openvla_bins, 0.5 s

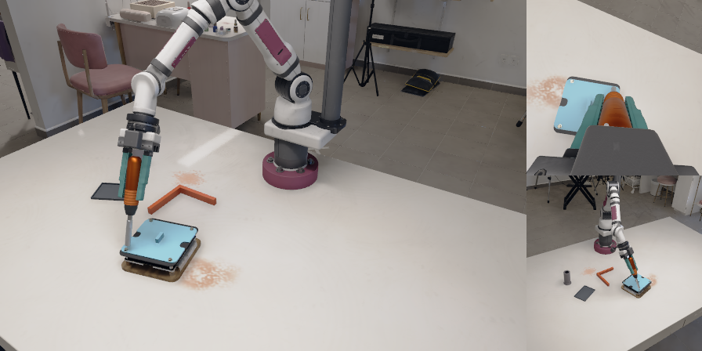R -289 40 925, -15 99 -3, -98 -14 17, 31. Camera 1455, 0 -85 -53

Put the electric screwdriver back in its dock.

126 97 119 131 135 129 0
